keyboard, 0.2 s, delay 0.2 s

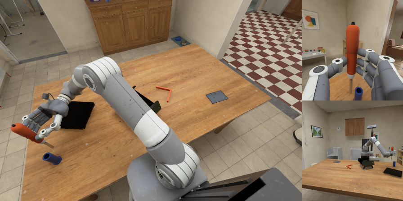R -487 502 213, -20 -2 -98, -98 0 20, 23, tips 0 -26 175, 30 20 177, 0 20 178, -30 20 178. Base. Camera 774, 0 79 62, 100 0 0

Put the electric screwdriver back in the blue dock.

> a12 f11 s9 q2 x15
